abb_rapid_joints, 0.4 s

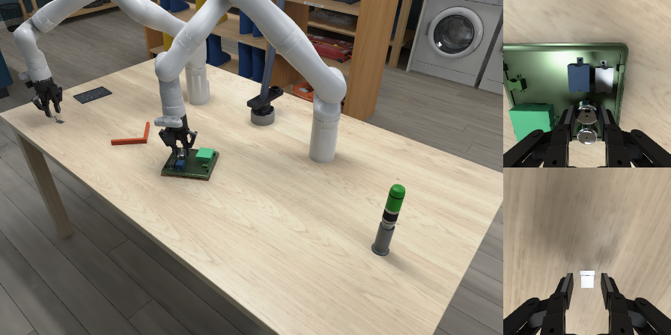R joints -24 54 16 70 -15 57 -33, 573 -650 53, 0 -1 -100, -96 -28 0, 37. L joints 51 44 10 91 -9 46 -68, 420 -25 54, -2 2 -100, 52 -86 -3, 31. Camera 1103 897 831, -60 -52 -61, -66 75 0
T_ROB_R: MoveAbsJ [-23.9,54.2,16.1,70.0,-14.7,57.2,-32.6], vmax, fine, tool0;
T_ROB_R: g_MoveTo 37.2;
T_ROB_L: MoveAbsJ [50.5,44.4,9.9,91.4,-9.4,46.5,-68.0], vmax, fine, tool0;
T_ROB_L: g_MoveTo 30.7;

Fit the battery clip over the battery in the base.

T_ROB_R: MoveAbsJ [-24.0,55.4,15.9,70.4,-15.0,55.8,-32.4], vmax, fine, tool0;
T_ROB_L: MoveAbsJ [50.5,44.6,9.9,91.3,-9.4,46.3,-68.0], vmax, fine, tool0;
T_ROB_L: g_MoveTo 0.0;
